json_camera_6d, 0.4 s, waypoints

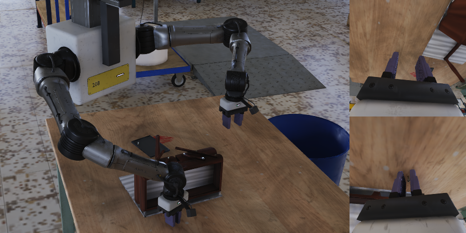R -7 345 1818, -2 88 47, -70 32 -64, 14. L 218 23 2060, -3 88 47, -87 21 -45, 42. Base. Camera 1174, 2 -89 -46
{"right": {"position": [-0.007, 0.345, 1.818], "rotation": [0.713, 0.342, -0.612, -0.701, 0.321, -0.637], "gripper": 0.014}, "left": {"position": [0.218, 0.023, 2.060], "rotation": [0.497, 0.416, -0.762, -0.867, 0.211, -0.451], "gripper": 0.042}, "base": [0.000, 0.000, 0.000]}

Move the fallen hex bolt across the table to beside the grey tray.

{"right": {"position": [-0.007, 0.356, 1.825], "rotation": [0.713, 0.342, -0.612, -0.701, 0.321, -0.637], "gripper": 0.014}, "left": {"position": [0.218, 0.023, 2.060], "rotation": [0.498, 0.414, -0.762, -0.867, 0.210, -0.452], "gripper": 0.042}, "base": [0.000, 0.000, 0.000]}
